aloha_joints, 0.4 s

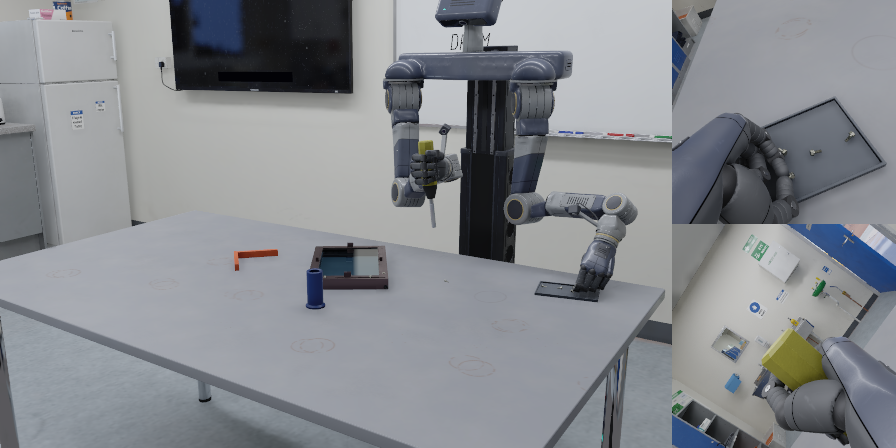R joints -41 26 -11 85 104 40 -18, 550 164 339, 64 76 14, 76 -65 7, 0, tips 36 64 103, 20 35 71, 5 34 71, -9 29 68, -20 28 66. L joints 35 7 38 90 34 -92 -50, 312 436 -2, 2 -35 -94, -97 -22 6, 0, tips 18 -38 106, 19 -52 107, 6 -44 71, -10 -40 63, -21 -39 57. Torso joints 586. Base. Camera 1998 937 602, -78 -58 -24, -59 81 -2
[0.602, 0.120, 0.660, 1.572, 0.591, -1.599, -0.865, 0.00, 0.018, -0.038, 0.106, 0.019, -0.052, 0.107, 0.006, -0.044, 0.071, -0.010, -0.040, 0.063, -0.021, -0.039, 0.057, -0.714, 0.447, -0.196, 1.475, 1.815, 0.702, -0.309, 0.00, 0.036, 0.064, 0.103, 0.020, 0.035, 0.071, 0.005, 0.034, 0.071, -0.009, 0.029, 0.068, -0.020, 0.028, 0.066, 0.586, 0.000, 0.000, 0.000]

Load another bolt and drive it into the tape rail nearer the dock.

[0.606, 0.126, 0.660, 1.594, 0.588, -1.625, -0.853, 0.00, 0.018, -0.043, 0.104, 0.019, -0.048, 0.105, 0.006, -0.044, 0.066, -0.010, -0.041, 0.059, -0.020, -0.040, 0.055, -0.715, 0.448, -0.195, 1.480, 1.829, 0.704, -0.329, 0.00, 0.033, 0.074, 0.096, 0.022, 0.044, 0.053, 0.005, 0.046, 0.057, -0.010, 0.043, 0.052, -0.022, 0.041, 0.045, 0.586, 0.000, 0.000, 0.000]
